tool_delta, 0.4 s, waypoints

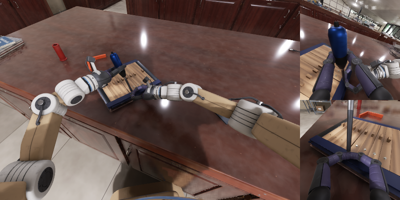R -90 503 470, -82 41 39, 43 0 90, 0, tips 0 -4 130, 0 4 130. L -115 354 481, 64 12 76, 73 -40 -55, 15, tips 0 -8 150, 0 -40 157. Base. Head -8 50. Camera 534, 0 77 64, 100 0 0

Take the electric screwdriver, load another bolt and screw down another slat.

R501499500499500500500t500507495i500488491 L499500500500500500486t503449456i498566481 B500500500 E500500
